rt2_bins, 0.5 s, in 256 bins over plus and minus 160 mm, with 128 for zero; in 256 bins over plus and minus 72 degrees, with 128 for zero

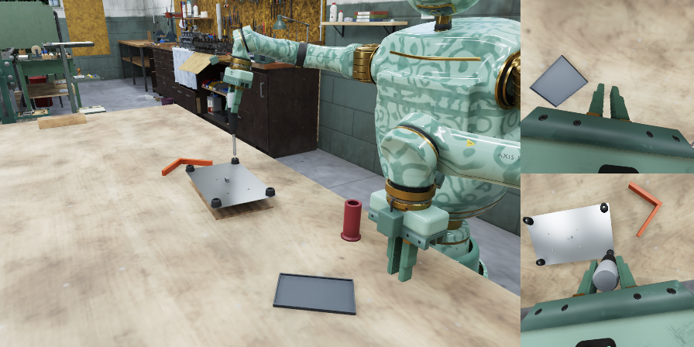R 458 -465 987, 27 0 -96, 0 -100 0, 31. L 519 301 872, -1 1 -100, -1 100 1, 12. Base. Camera 958 655 1251, -44 -82 -37, -88 48 -2

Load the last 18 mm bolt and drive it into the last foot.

0 128 128 126 128 128 128 254 128 128 128 128 128 128 226 128 128 128
